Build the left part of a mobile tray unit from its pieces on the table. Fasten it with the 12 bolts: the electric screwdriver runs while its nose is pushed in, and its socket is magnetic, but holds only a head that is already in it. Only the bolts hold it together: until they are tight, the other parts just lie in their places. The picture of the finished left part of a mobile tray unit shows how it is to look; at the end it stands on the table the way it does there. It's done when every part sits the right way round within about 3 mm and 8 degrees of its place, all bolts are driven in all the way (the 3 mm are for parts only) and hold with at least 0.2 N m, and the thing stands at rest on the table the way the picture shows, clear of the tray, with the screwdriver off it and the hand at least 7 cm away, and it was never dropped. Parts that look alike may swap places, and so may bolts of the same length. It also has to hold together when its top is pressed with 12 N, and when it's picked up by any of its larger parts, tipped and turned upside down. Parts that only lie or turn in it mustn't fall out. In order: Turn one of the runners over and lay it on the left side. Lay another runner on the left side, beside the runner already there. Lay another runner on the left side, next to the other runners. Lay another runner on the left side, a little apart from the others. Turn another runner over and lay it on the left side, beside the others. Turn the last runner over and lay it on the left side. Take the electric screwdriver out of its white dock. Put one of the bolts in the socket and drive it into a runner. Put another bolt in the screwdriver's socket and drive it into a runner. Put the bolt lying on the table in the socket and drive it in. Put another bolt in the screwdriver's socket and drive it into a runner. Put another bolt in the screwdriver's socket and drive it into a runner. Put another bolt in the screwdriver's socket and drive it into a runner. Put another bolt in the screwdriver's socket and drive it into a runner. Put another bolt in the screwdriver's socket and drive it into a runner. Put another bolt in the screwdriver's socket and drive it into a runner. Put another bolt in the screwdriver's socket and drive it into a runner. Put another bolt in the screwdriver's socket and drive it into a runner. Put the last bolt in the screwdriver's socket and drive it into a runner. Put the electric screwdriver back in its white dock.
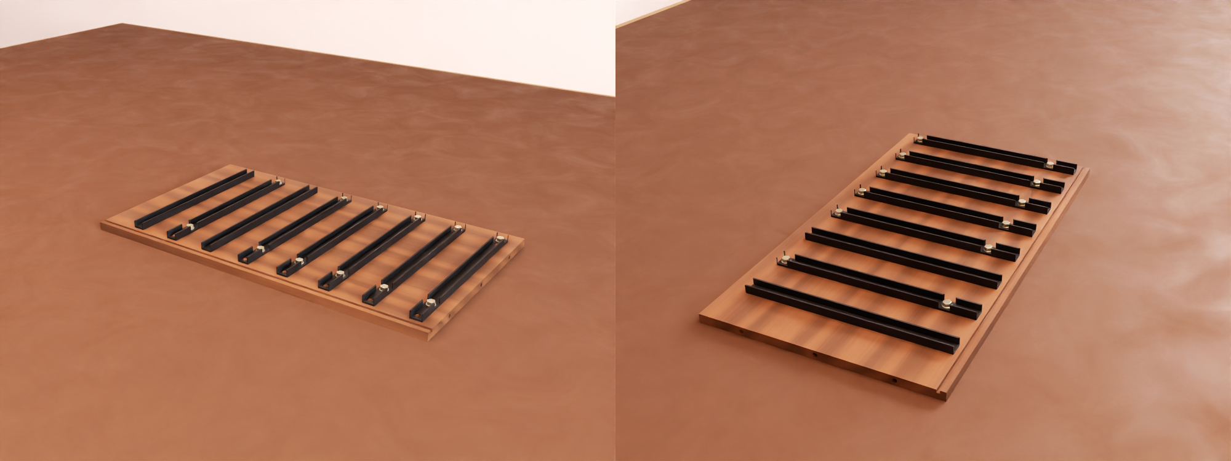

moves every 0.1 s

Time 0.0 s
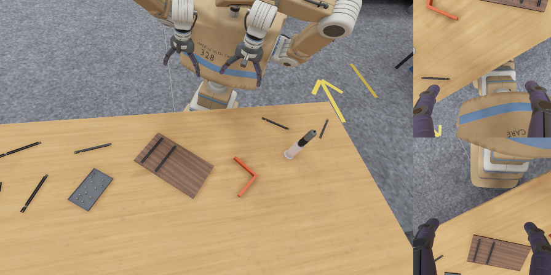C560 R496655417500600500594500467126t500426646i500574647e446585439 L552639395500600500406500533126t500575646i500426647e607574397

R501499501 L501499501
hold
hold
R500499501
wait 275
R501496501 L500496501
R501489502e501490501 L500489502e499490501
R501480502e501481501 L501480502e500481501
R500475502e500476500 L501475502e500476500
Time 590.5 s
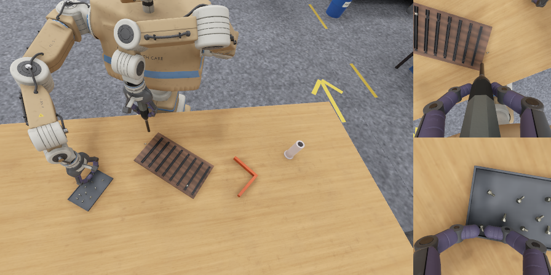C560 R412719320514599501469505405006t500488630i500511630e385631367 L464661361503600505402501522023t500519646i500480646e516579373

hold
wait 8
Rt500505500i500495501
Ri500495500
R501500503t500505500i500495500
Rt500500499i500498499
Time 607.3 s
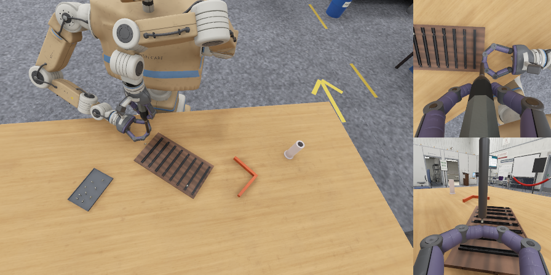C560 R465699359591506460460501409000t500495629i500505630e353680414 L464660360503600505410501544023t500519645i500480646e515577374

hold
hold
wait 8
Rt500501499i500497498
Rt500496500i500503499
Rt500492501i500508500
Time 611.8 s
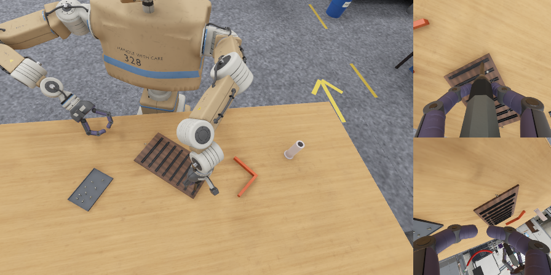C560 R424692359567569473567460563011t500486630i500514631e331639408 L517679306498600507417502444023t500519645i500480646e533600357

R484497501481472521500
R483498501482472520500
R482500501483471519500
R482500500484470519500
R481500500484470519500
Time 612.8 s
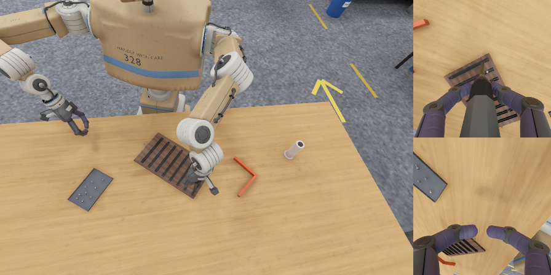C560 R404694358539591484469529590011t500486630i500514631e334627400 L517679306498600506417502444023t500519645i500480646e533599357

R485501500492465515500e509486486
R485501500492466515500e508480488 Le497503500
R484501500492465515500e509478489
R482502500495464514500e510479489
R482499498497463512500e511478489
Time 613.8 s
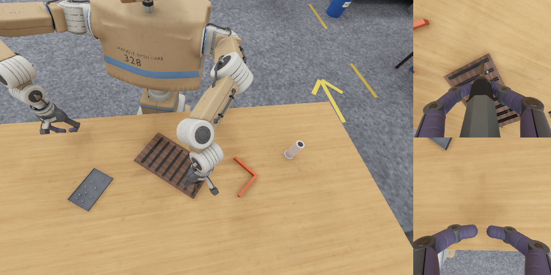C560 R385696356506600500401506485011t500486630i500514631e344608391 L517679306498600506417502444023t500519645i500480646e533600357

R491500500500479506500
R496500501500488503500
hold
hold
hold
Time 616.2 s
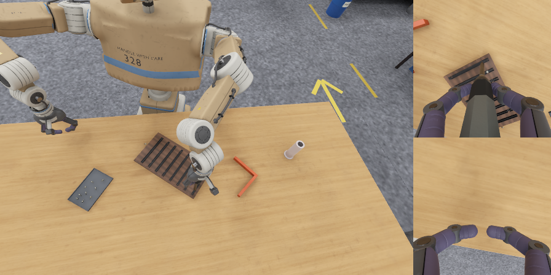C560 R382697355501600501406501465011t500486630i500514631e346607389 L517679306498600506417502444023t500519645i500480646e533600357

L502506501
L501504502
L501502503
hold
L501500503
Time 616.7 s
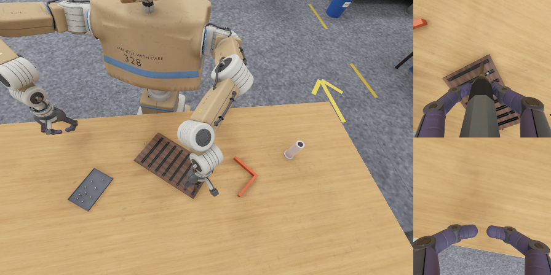C560 R382697355501600501406501465011t500486630i500514631e346607389 L517681306498600506417502444023t500519645i500480646e534601356

hold
L501501503
hold
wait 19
L502500502
L502498503
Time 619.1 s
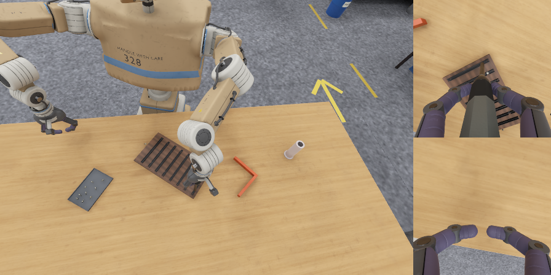C560 R382697355501600501406501465011t500486630i500514631e346607389 L517681306498600506417502444023t500519645i500480646e534601356

hold
hold
hold
hold
L501499502
hold
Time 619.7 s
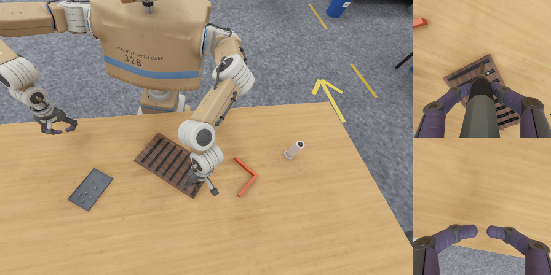C560 R382697355501600501406501465011t500486630i500514631e346607389 L517681306498600506417502444023t500519645i500480646e534601356

hold
L500499502
hold
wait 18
L501500503
L501503503
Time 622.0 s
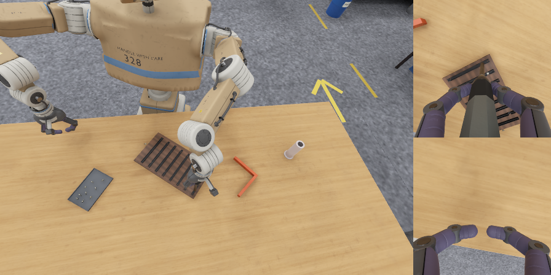C560 R382697355501600501406501465011t500486630i500514631e346607389 L517682306498600506417502444023t500519645i500480646e534601356

L501505503
L501506503
L501508502
L501509502
L501510502
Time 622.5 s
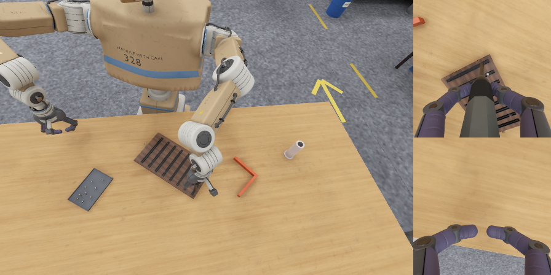C560 R382697356501600501406501465011t500486630i500514631e346607389 L517684306498600506417502444022t500518645i500480646e535602356

L502512503
L502513502i500534484
L502514502
hold
L502515503
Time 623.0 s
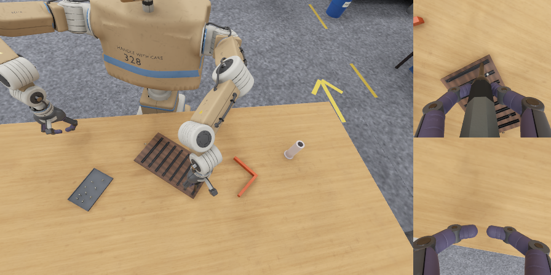C560 R382697356501600501406501465011t500486630i500514631e347607389 L517684306498600505417501444022t500518645i500479645e535603356

hold
L502515502
L502515502
hold
hold
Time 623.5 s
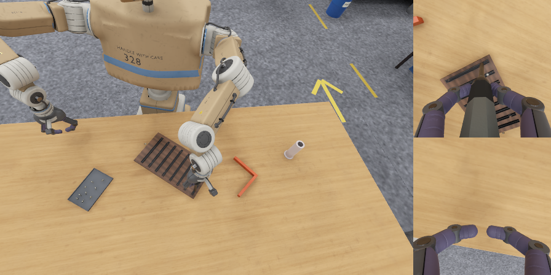C560 R382697356501600501406501465011t500486630i500514631e347607389 L517684306498600505417501444022t500518645i500479645e535603356

L502515502
hold
L502516503
hold
L502515502
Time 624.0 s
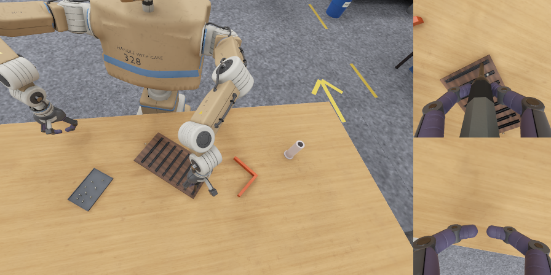C560 R382697356501600501406501465011t500486630i500514631e347607389 L517685306498600505417501444022t500518645i500479645e535603355

L502515502
hold
L502515503
hold
L502516503
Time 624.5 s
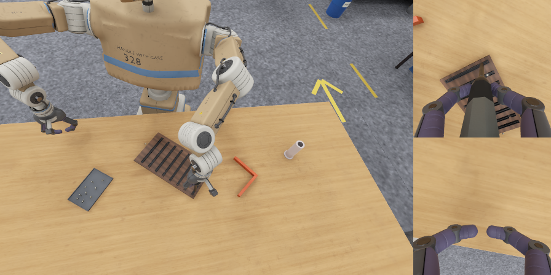C560 R382697356501600501406501465011t500486630i500514631e347607389 L517685306498600505418501443023t500518645i500479645e535603355

hold
hold
hold
hold
hold
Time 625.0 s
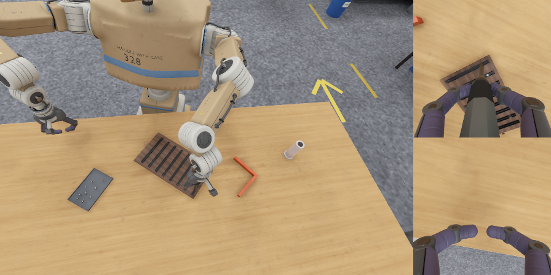C560 R382697356501600501406501465011t500486630i500514631e347607389 L517685306498600505417501444023t500518645i500479645e535603355

hold
Le500504499
hold
hold
hold
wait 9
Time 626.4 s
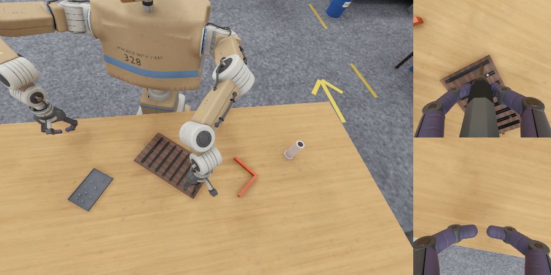C560 R382696356501600501406501465011t500486630i500514631e347607389 L517685306498600505417501444023t500519645i500479646e535602356

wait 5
L502514502
L501510502
L501506503
L502501503
L504498504499500501500e510502498
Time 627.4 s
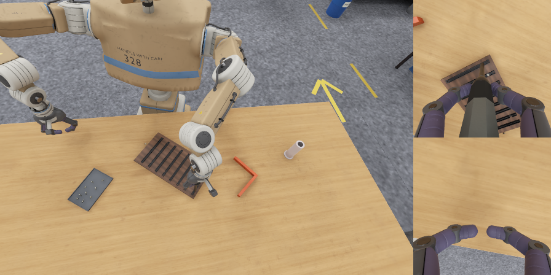C560 R382697355501600501406501465011t500486630i500514631e346607389 L517684306498600506417502444023t500519645i500479646e535602356

L509498507496500505500
L513500511493500509500
L516501511491500511500t500477490
L516501510491501511500
L515503509492501511500
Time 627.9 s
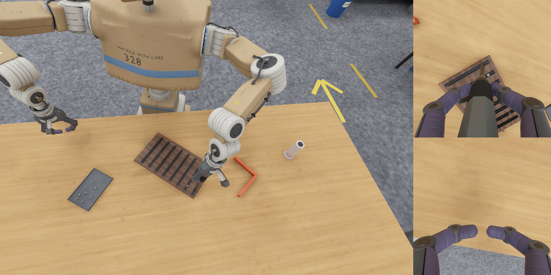C560 R382696356501600501406501465011t500486630i500514631e346607389 L523684310483598492418481446023t500519645i500479646e560601361

L514504509492500511500
L515505509491500511500
L515504510491500511500
L512500509493500509500
L509495507494500506500
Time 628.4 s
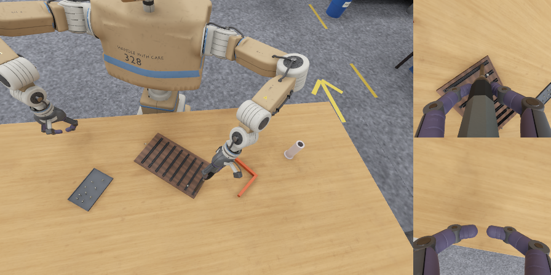C560 R382696355500600501406501465011t500486630i500514631e346607389 L529686314466592479423460450023t500519645i500479646e582607372

L506484505
L503475503498500502500
L500474502
L499479501
L499488501
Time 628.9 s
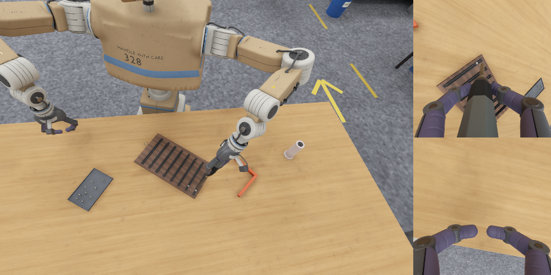C560 R382696355500600501406501465011t500486630i500514631e346606389 L530676315464590476424457451023t500519645i500479646e586605377

L499495501
hold
hold
hold
hold
hold
hold
hold
hold
hold
hold
hold
hold
Li500535483
hold
hold
hold
hold
hold
hold
hold
hold
hold
hold
hold
hold
hold
hold
hold
hold
Lt500478490
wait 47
B500498502
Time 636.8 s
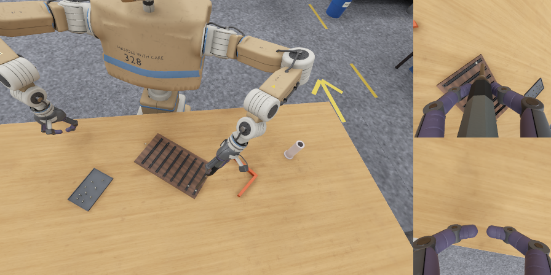C560 R382696355500600501406501465011t500486630i500514631e346607389 L530676315464590477424457451023t500519645i500479646e586604377

B501491512
B503479529
B506467546
B508458558
B509453564
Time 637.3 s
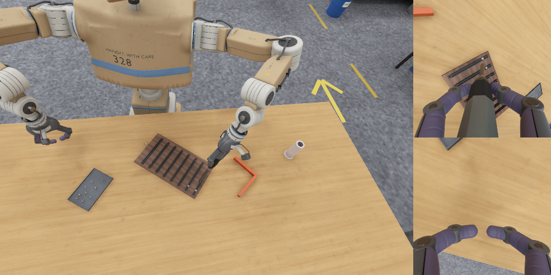C560 R380697343500600501412501452011t500486630i500514631e340607374 L532676324468590472432457441023t500519645i500479646e580604390

B509452566
B508456561
B507464549
B504477532
B502490514
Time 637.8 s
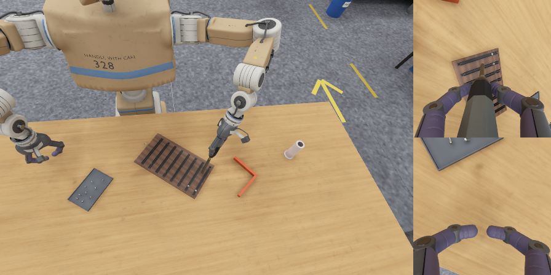C560 R379697327501600501422501438011t500486630i500514631e335607349 L532675334474590467443457430023t500519645i500479646e567604411

hold
hold
hold
L498497501
hold
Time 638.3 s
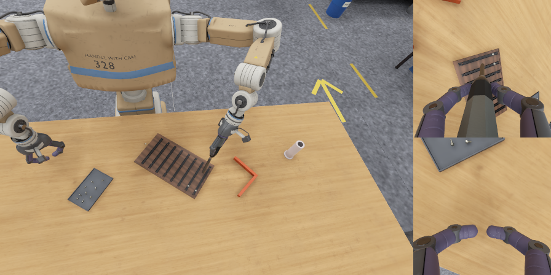C560 R380696327500600501422501438011t500486630i500514631e335607348 L533676334473590467443457430023t500519645i500479646e567604411

hold
hold
hold
hold
hold
hold
hold
hold
hold
hold
hold
Li500535482
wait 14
R503499502500499500500t500501500i500499500
R513499505500497499500t500503499i500496498
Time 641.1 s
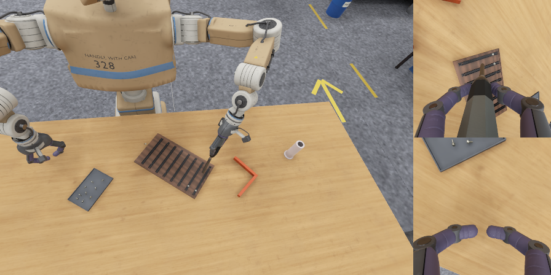C560 R381697328500600501422501437011t500486630i500513631e336607348 L533676334473590467443457430023t500519645i500479646e567604411

R525499510499494499500t500505498i500493497
R538497516499491498500
R547496520499490498500t500503499
R551497520499489498500t500498501i500503502
R552500518499489498500t500498502
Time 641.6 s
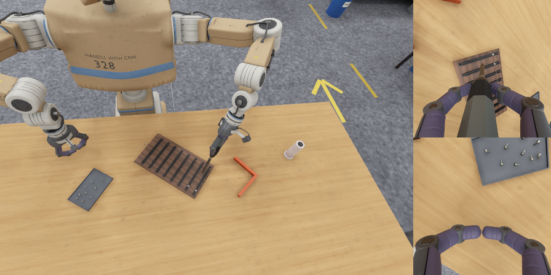C560 R403696336503600499434501425003t500490629i500509629e350606343 L533676335473590467443457430023t500519645i500479646e567604411

R553503517499488497500i500503502
R553505518498488497500e548502493
R551507518498488497500
R550509518498489497500
R549511516498489497500
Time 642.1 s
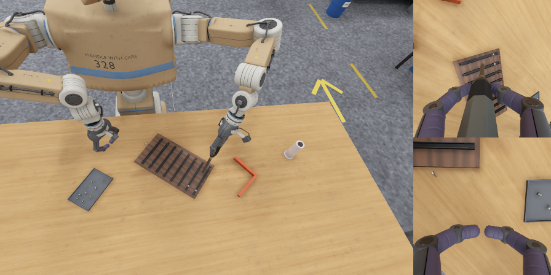C560 R430700346507600498451501413005t500489630i500511630e375607341 L533676335473590467443457430023t500519645i500479646e567604411

R551512517498488497500
R552513518498488497500
R549513517498489497500
R541513515498491498500
R533515513498492498500
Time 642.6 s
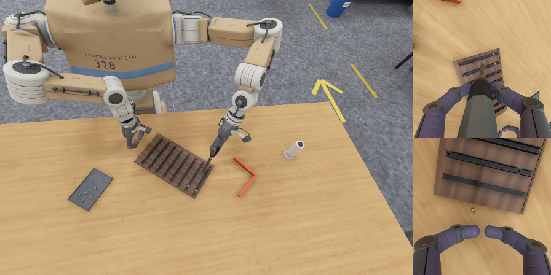C560 R455708356510599497469500405005t500489630i500511630e399614347 L533676335473590467443457430023t500519645i500479646e567604411

R519516508499495498500
R509518505
R502518502499499499500
R499515501
R499508500
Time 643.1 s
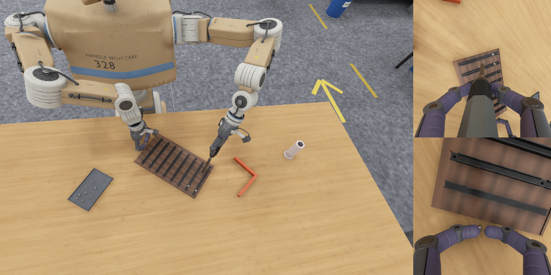C560 R459717357512599496473500404005t500489630i500511630e405621349 L533676334473590467443457430023t500519645i500479646e567604411

hold
hold
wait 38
R498499502500501500500
R496500504500502500500
R495501505500502500500
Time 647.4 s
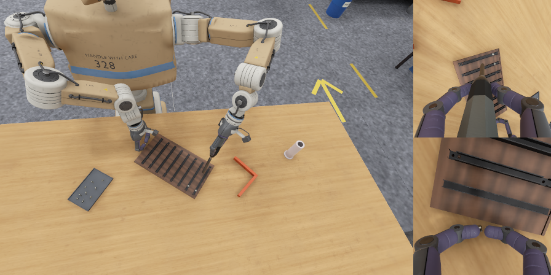C560 R459717357512599496471500404005t500489630i500511630e405621349 L533676334473590467443457430023t500519645i500479646e567604411

R495501505500502500500
R496502503
R498502502
R499503501
hold
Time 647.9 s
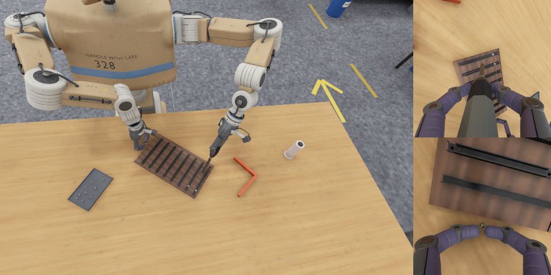C560 R458719358512599496469500405005t500489630i500511630e405623349 L533676334473590467443457430023t500519645i500479646e567604411

R499501501
R499501501
R499501501
R499501501
R499499501t500499501
hold
hold
hold
Rt500498501
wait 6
Rt500499502
hold
hold
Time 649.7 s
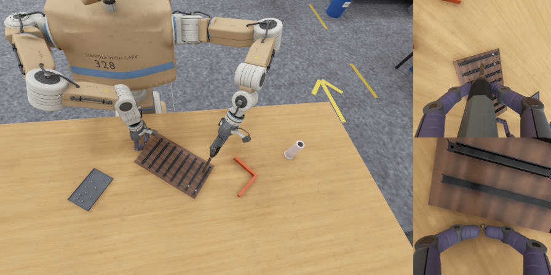C560 R458719359512599496469500405006t500489630i500511630e405623349 L533676335473590467443457430023t500519645i500479646e567604411

R498499500
hold
Rt500504501i500495500
Rt500505500
Ri500495500
Rt500500499i500499499
Rt500502499i500496498
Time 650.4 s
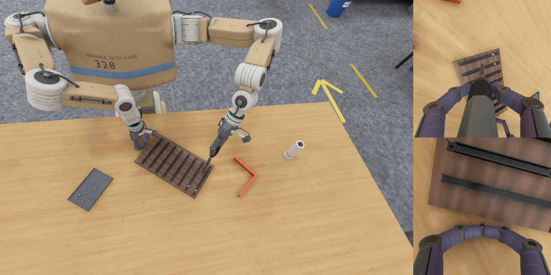C560 R458719359512599496469500405000t500493630i500507631e405623349 L533676335473590467443457430023t500519645i500479646e567604411

Rt500503498i500494497
Ri500494497
hold
hold
R499500501
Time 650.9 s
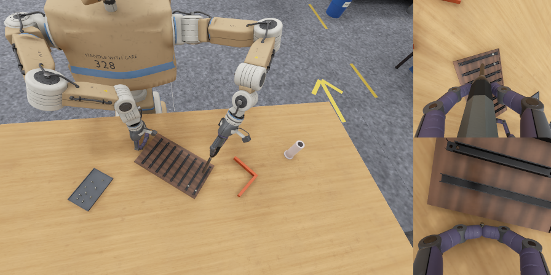C560 R458719358512599496469500405000t500493630i500506630e405623349 L533676335473590467443457430023t500519645i500479646e567604411

hold
R499499501
hold
hold
hold
R499500501
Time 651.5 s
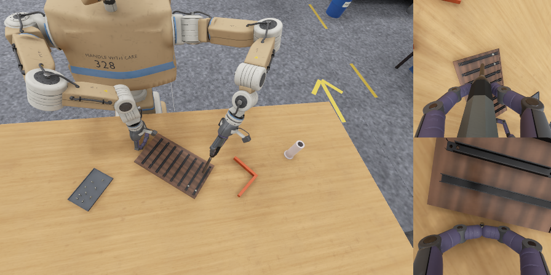C560 R458719358512599496469500405000t500493630i500506630e405623349 L533676334473590467443457430023t500519645i500479646e567604411

hold
hold
R499499501
hold
hold
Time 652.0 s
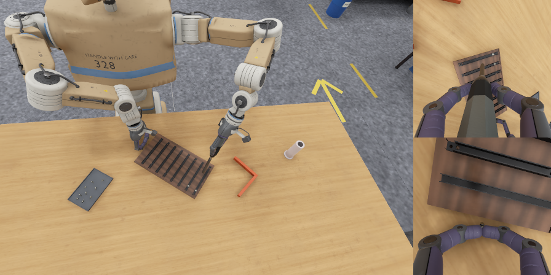C560 R458719358512599496469500405000t500493630i500506630e405623349 L533676334473590467443457430023t500519645i500479646e567604411

hold
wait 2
R499498501
R499494501
R498491501
R498489501
